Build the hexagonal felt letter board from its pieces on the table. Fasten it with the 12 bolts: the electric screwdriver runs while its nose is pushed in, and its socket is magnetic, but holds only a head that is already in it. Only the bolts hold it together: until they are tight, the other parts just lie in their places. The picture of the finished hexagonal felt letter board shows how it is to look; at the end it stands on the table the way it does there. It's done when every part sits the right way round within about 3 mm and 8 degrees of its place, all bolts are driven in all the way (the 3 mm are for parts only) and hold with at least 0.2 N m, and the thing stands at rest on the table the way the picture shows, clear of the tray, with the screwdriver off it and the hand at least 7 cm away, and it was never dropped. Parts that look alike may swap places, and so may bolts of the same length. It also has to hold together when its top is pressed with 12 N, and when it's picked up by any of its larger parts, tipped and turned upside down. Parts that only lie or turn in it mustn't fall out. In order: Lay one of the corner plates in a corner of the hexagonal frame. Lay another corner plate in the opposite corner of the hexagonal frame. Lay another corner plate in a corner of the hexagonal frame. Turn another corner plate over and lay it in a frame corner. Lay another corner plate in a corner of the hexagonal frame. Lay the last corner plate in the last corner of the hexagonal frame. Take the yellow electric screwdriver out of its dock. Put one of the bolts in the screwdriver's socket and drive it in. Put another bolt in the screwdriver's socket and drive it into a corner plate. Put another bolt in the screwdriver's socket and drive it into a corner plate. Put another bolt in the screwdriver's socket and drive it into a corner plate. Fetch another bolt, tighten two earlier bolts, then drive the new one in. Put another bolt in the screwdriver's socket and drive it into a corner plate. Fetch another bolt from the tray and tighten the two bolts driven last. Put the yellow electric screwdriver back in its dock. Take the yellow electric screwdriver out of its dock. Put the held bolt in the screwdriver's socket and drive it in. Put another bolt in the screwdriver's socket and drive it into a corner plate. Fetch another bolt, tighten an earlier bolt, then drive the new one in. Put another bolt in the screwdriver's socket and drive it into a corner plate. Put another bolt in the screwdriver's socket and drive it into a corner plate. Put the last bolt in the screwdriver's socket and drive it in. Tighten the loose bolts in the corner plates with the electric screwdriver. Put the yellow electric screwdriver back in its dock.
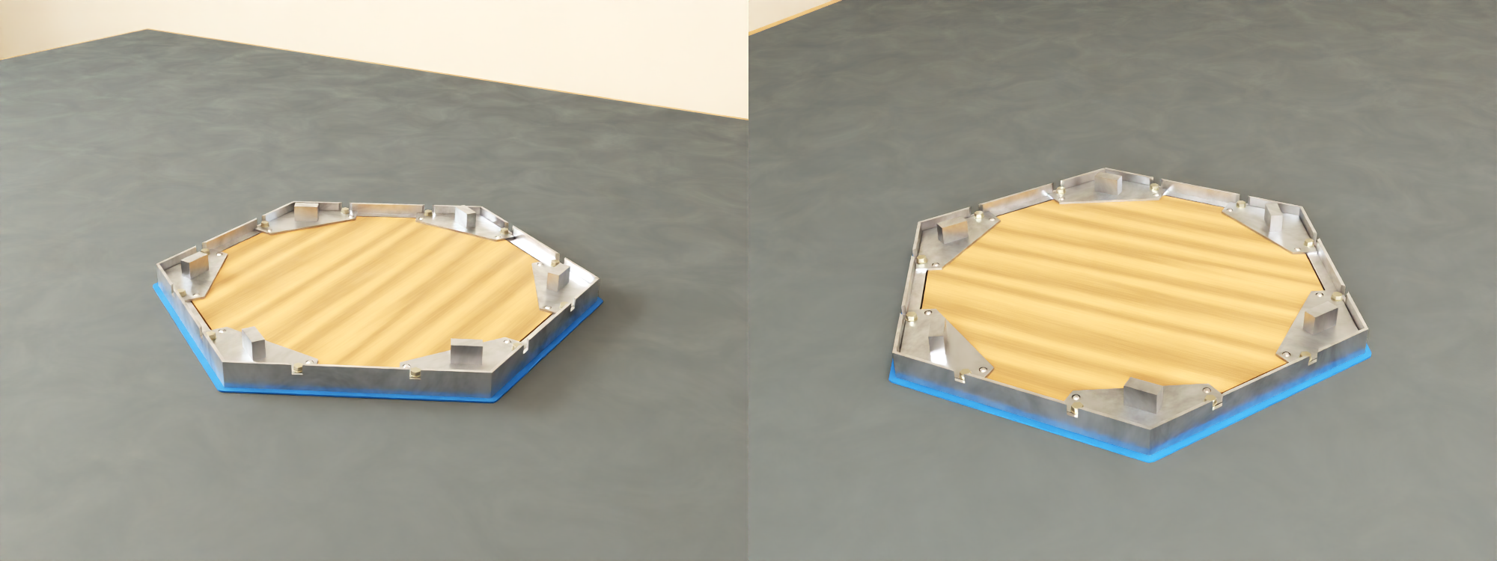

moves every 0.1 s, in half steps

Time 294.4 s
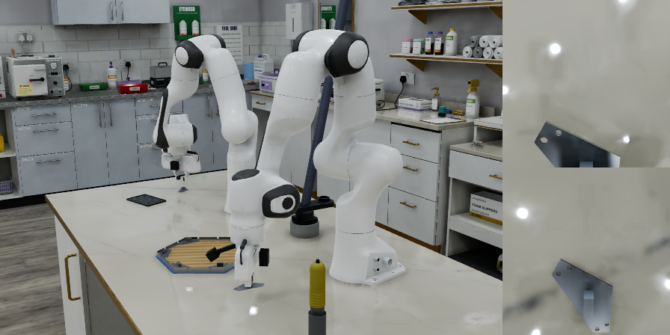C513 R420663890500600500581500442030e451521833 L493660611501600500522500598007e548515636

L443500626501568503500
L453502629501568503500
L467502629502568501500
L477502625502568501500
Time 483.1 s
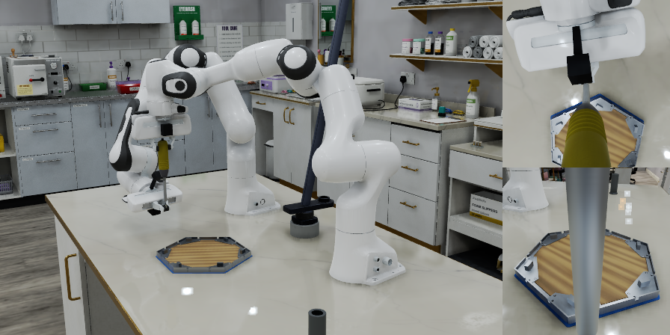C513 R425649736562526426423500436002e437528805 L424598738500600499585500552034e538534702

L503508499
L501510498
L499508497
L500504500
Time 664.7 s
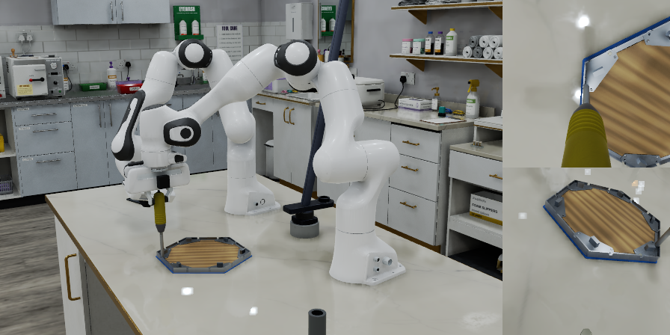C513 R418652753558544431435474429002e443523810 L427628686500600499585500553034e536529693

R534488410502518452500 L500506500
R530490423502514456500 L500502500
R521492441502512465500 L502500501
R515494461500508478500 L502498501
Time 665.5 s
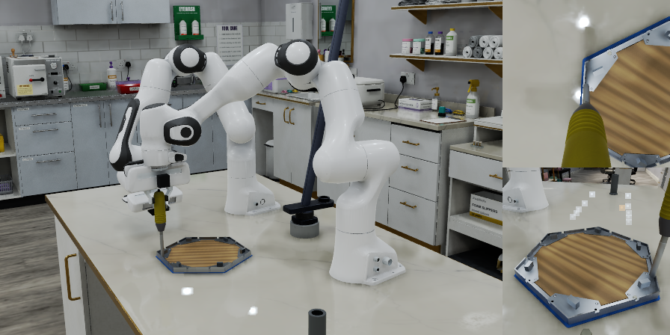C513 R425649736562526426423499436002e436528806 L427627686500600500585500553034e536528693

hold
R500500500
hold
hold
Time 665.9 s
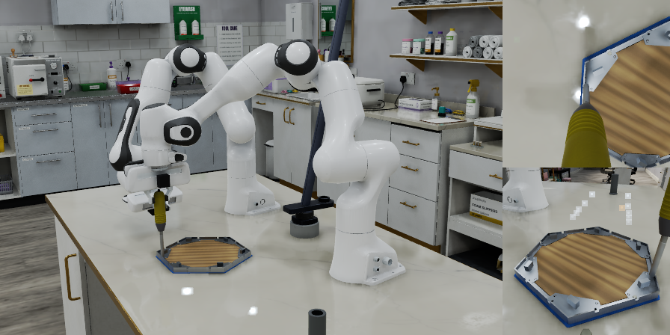C513 R425649736562526426423499436002e436528806 L427627686500600499585500553034e536528693

hold
hold
hold
hold
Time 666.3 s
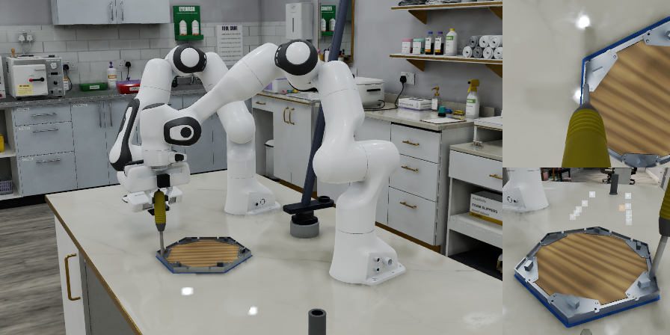C513 R425649736562526426423499436002e436528806 L427627686500600499585500553034e536528693

hold
hold
hold
hold
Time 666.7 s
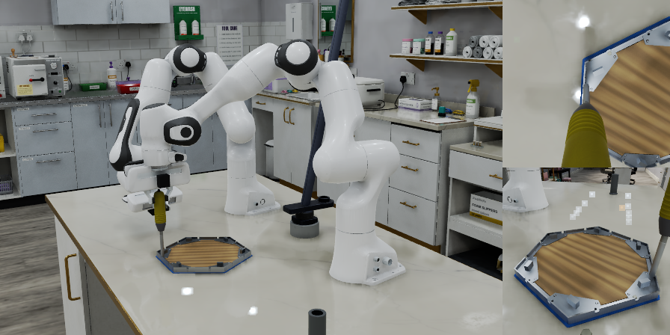C513 R425649736562526426423499436002e436528806 L427627686500600499585500553034e536528693

hold
hold
hold
hold
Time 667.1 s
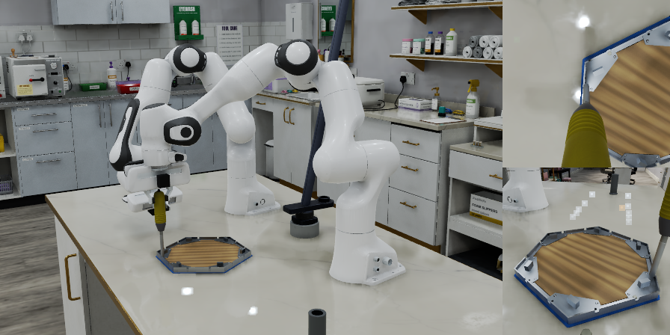C513 R425649736562526426423499436002e436528806 L427627686500600499585500553034e536528693

hold
hold
hold
hold
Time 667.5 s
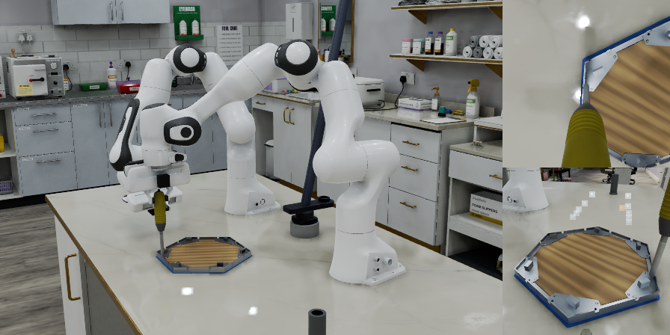C513 R425649736562526426423499436002e436528806 L427627686500600499585500553034e536528693

hold
hold
hold
hold
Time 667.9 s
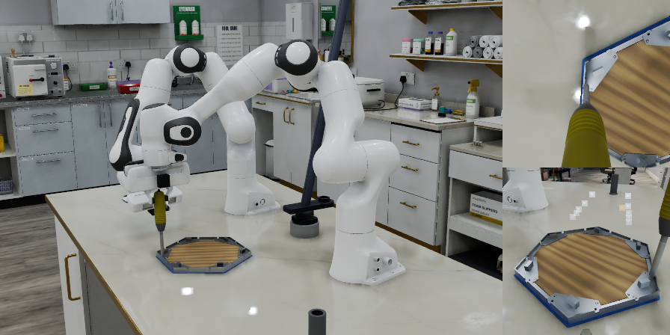C513 R425649736562526426423499436002e436528806 L427627686500600499585500553034e536528693

hold
hold
hold
hold
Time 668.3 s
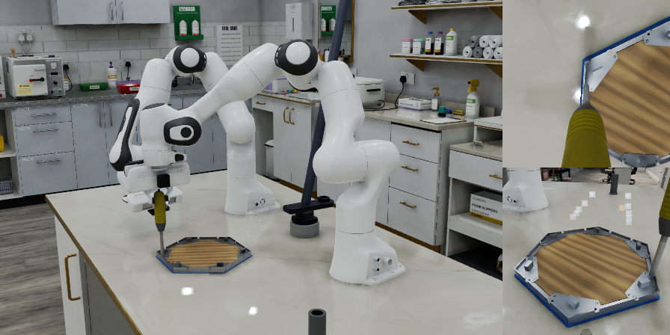C513 R425649736562526426423499436002e436528806 L427627686500600499585500553034e536528693

hold
hold
hold
hold
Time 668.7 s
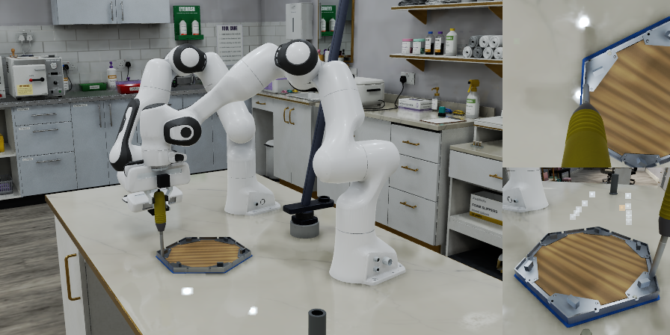C513 R425649736562526426423499436002e436528806 L427627686500600499585500553034e536528693

hold
hold
hold
hold
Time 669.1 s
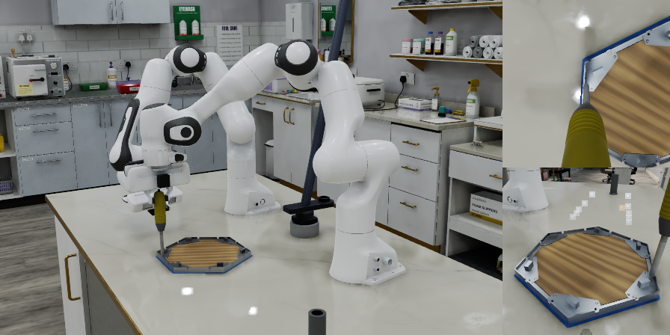C513 R425649736562526426423499436002e436528806 L427627686500600499585500553034e536528693

hold
hold
hold
hold
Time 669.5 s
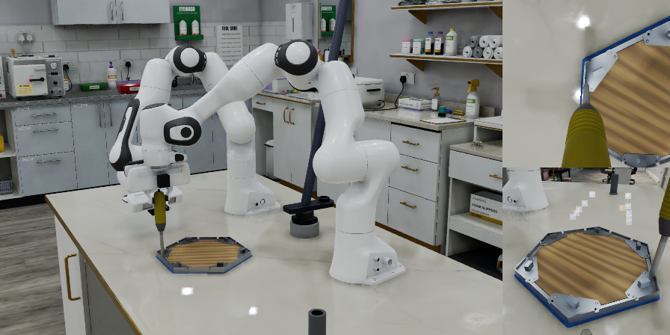C513 R425649736562526426423499436002e436528806 L427627686500600499585500553034e536528693

hold
hold
hold
hold
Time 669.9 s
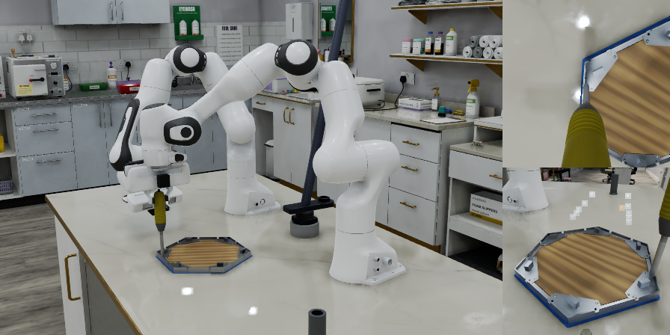C513 R425649736562526426423499436002e436528806 L427627686500600499585500553034e536528693

hold
hold
hold
hold
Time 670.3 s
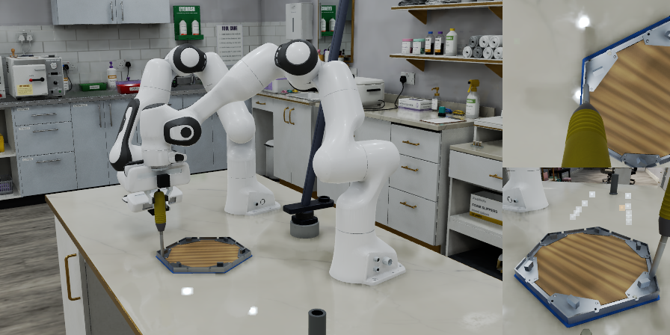C513 R425649736562526426423499436002e436528806 L427627686500600499585500553034e536528693

L500506500
L500510500
L500510500
L499508502
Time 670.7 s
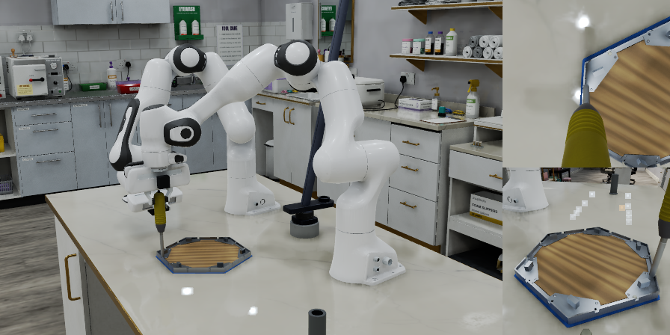C513 R425649736562526426423499436002e436528806 L427628686500600500585500553034e536529693

L500506500
L502500501
L502496501
L499496502
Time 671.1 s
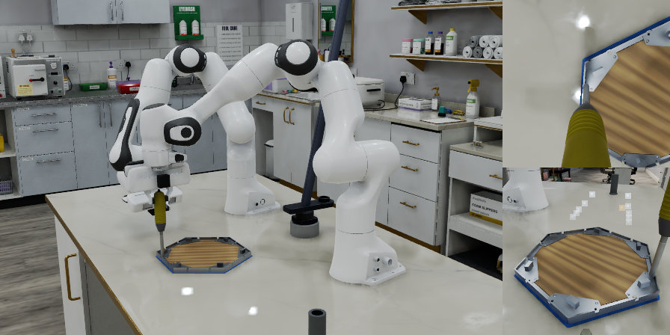C513 R425649736562526426423499436002e436528806 L427628686500600499585500553034e536528693

hold
hold
hold
hold
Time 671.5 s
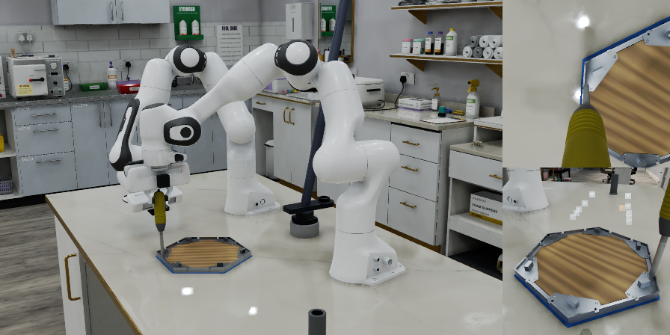C513 R425649736562526426423499436002e436528806 L427627686500600499585500553034e536528693

hold
hold
hold
hold
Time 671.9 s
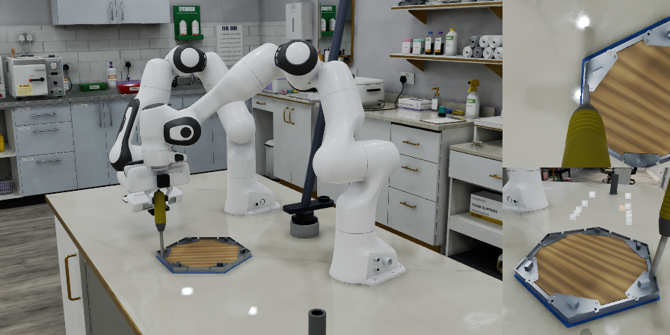C513 R425649736562526426423499436002e436528806 L427627686500600499585500553034e536528693

hold
hold
hold
hold
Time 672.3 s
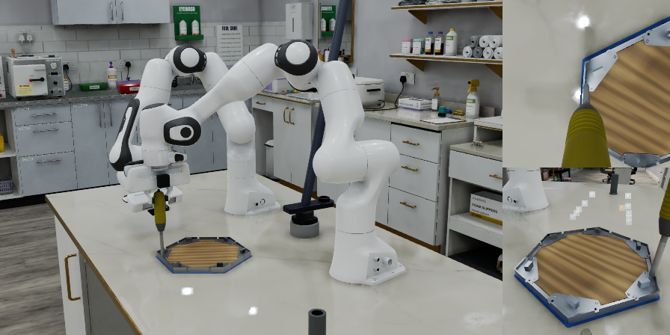C513 R425649736562526426423499436002e436528806 L427627686500600500585500553034e536528693

hold
hold
hold
hold
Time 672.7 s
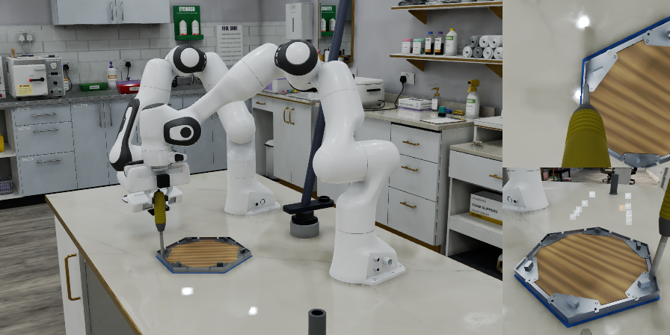C513 R425649736562526426423499436002e436528806 L427627686500600500585500553034e536528693

hold
hold
hold
hold
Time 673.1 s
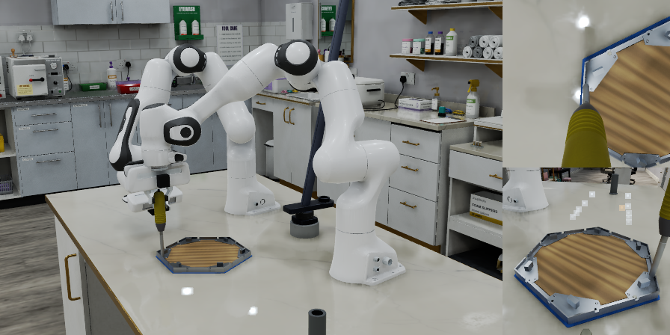C513 R425649736562526426423499436002e436528806 L427628686500600499585500553034e536528693

hold
hold
hold
hold
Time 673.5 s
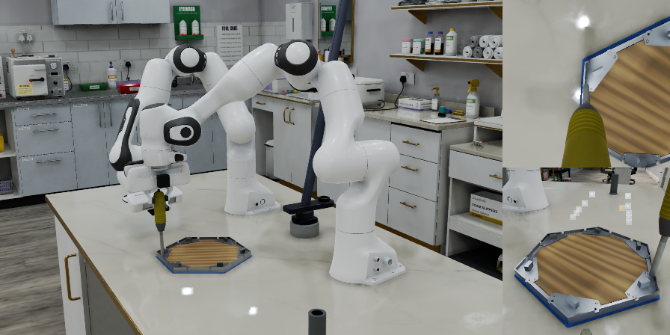C513 R425649736562526426423499436002e436528806 L427628686500600500585500553034e536528693

hold
hold
hold
hold
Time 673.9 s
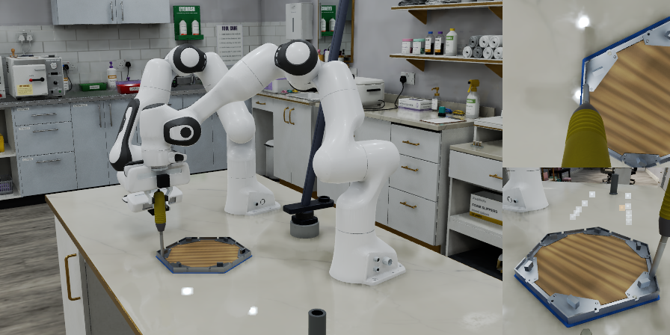C513 R425649736562526426423499436002e436528806 L427628686500600500585500553034e536528693

hold
hold
hold
L500502500
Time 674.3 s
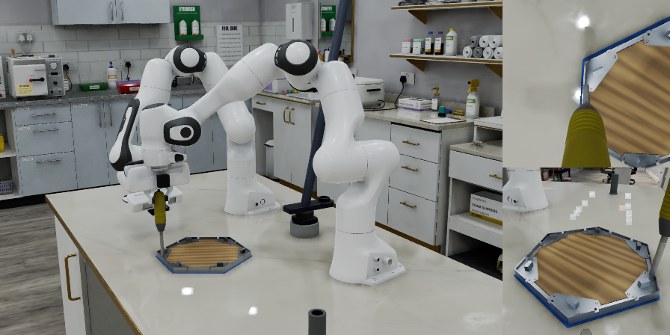C513 R425649736562526426423499436002e436528806 L427628686500600500585500553034e536528693

L500504500
L500508500
L502512501
L502504501
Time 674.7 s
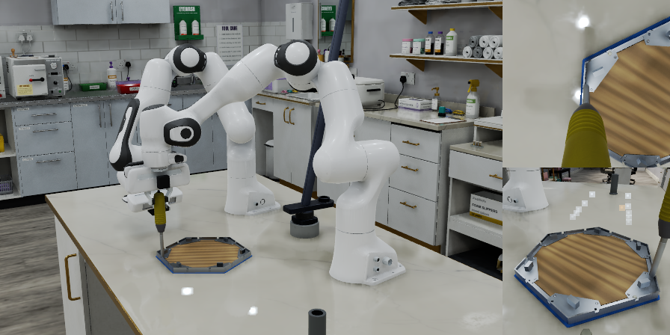C513 R425649736562526426423499436002e436528806 L427628686500600500585500553034e536529693

L499496502
L499496502
L500498500
hold
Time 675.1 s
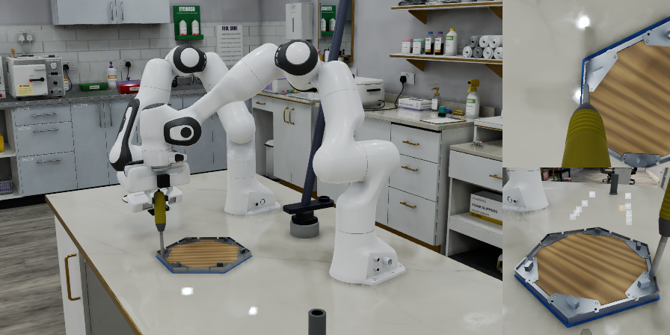C513 R425649736562526426423499436002e436528806 L427628686500600499585500553034e536528693

hold
hold
hold
hold
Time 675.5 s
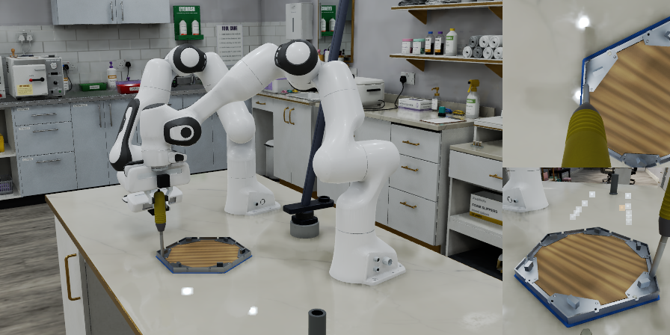C513 R425649736562526426423499436002e436528806 L427628686500600500585500553034e536528693

hold
hold
hold
hold
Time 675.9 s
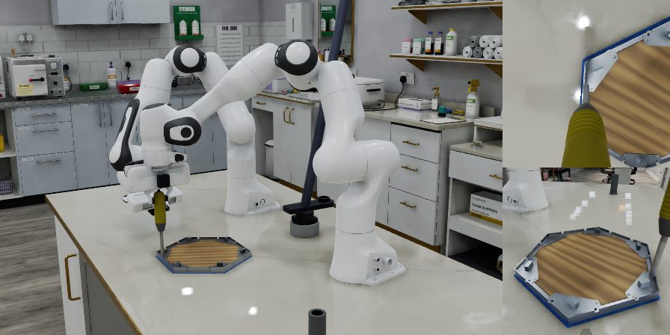C513 R425649736562526426423499436002e436528806 L427628686500600500585500553034e536528693

hold
hold
hold
hold
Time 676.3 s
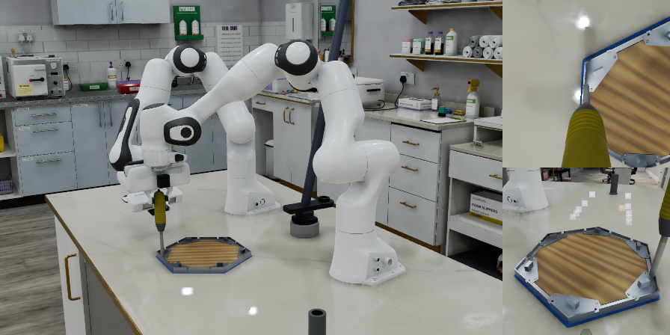C513 R425649736562526426423499436002e436528806 L427628686500600500585500553034e536528693

hold
hold
hold
hold
